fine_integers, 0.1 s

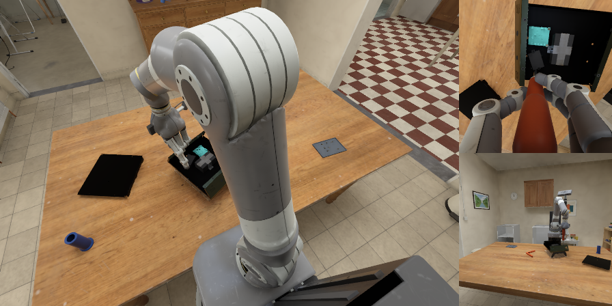R 521 116 217, 1 0 -100, -90 -44 -1, 18, tips 0 -22 175, 30 7 178, 0 19 177, -30 94 176. Base. Camera 8 125 774, 56 -26 -79, -42 -91 0
52058,11563,21688,-26572,16667,-66,1800,0,-2229,17514,3034,715,17760,0,1901,17701,-3034,9402,17600,0,0,0

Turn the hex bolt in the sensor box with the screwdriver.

52043,11530,21675,-26578,16665,-83,355,0,165,16499,3034,-481,17248,0,-605,16595,-3034,9408,17593,-6,-1,-3
